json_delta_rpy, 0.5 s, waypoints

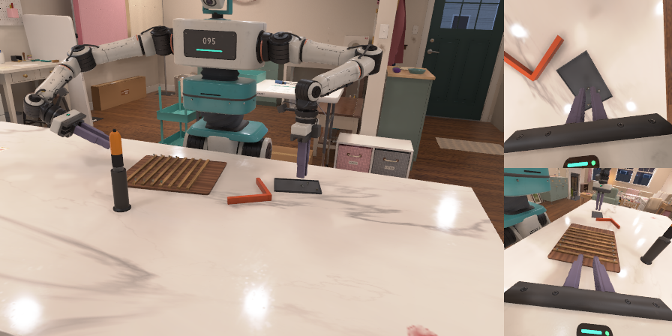R 450 -230 97, -22 87 -44, 97 24 0, 25. L 346 401 50, 1 2 -100, -99 15 -1, 14. Base. Camera 1454 561 495, -89 -26 -37, -30 95 4

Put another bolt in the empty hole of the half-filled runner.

{"right": {"position": {"x": -0.5, "y": 0.1, "z": 0.6}, "grip": 0.18}, "left": {"position": {"x": -5.7, "y": -1.8, "z": -6.0}, "rotation": {"roll": 1.1, "pitch": 0.3, "yaw": -41.4}}, "base": {"forward": -0.8, "left": 0.0, "turn_left": 0.0}}
